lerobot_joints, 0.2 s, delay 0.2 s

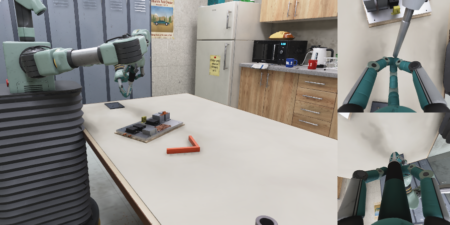R joints 101 42 -86 103 -85 76 88, 492 -68 245, 3 61 -79, -65 62 45, 25, tips 0 -23 145, 23 12 146, -9 10 143. L joints 84 35 -83 104 -102 75 -94, 488 23 124, 0 -55 -84, -76 -54 36, 0, tips 0 4 146, 4 -2 146, -6 -4 146. Torso joints 269. Base. Camera -10 -1335 421, 48 83 -27, 87 -50 1
{"right_j1.pos": 100.6, "right_j2.pos": 42.2, "right_j3.pos": -86.4, "right_j4.pos": 103.4, "right_j5.pos": -84.8, "right_j6.pos": 76.5, "right_j7.pos": 88.3, "right_grip.pos": 18, "right_thumb_x.pos": 0.0, "right_thumb_y.pos": -22.5, "right_thumb_z.pos": 144.9, "right_index_x.pos": 23.5, "right_index_y.pos": 12.3, "right_index_z.pos": 145.7, "right_middle_x.pos": -8.7, "right_middle_y.pos": 9.6, "right_middle_z.pos": 143.3, "left_j1.pos": 84.2, "left_j2.pos": 34.7, "left_j3.pos": -83.2, "left_j4.pos": 104.1, "left_j5.pos": -102.3, "left_j6.pos": 75.1, "left_j7.pos": -94.0, "left_grip.pos": 0, "left_thumb_x.pos": 0.0, "left_thumb_y.pos": 4.3, "left_thumb_z.pos": 146.0, "left_index_x.pos": 4.4, "left_index_y.pos": -1.8, "left_index_z.pos": 145.8, "left_middle_x.pos": -5.9, "left_middle_y.pos": -4.0, "left_middle_z.pos": 146.4, "t1.pos": 268.9, "forward.pos": 0.0, "left.pos": 0.0, "turn_left.pos": 0.0}

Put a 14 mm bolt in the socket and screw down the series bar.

{"right_j1.pos": 100.7, "right_j2.pos": 42.2, "right_j3.pos": -86.4, "right_j4.pos": 103.4, "right_j5.pos": -84.8, "right_j6.pos": 76.5, "right_j7.pos": 88.4, "right_grip.pos": 8, "right_thumb_x.pos": 0.0, "right_thumb_y.pos": 6.8, "right_thumb_z.pos": 128.7, "right_index_x.pos": -13.9, "right_index_y.pos": -10.2, "right_index_z.pos": 118.7, "right_middle_x.pos": 17.5, "right_middle_y.pos": -12.1, "right_middle_z.pos": 117.3, "left_j1.pos": 84.3, "left_j2.pos": 34.9, "left_j3.pos": -83.1, "left_j4.pos": 104.4, "left_j5.pos": -102.2, "left_j6.pos": 75.2, "left_j7.pos": -94.0, "left_grip.pos": 19, "left_thumb_x.pos": 0.0, "left_thumb_y.pos": -16.9, "left_thumb_z.pos": 132.0, "left_index_x.pos": -21.0, "left_index_y.pos": 12.1, "left_index_z.pos": 124.9, "left_middle_x.pos": 20.8, "left_middle_y.pos": 12.1, "left_middle_z.pos": 124.7, "t1.pos": 269.0, "forward.pos": 0.0, "left.pos": 0.2, "turn_left.pos": 0.0}
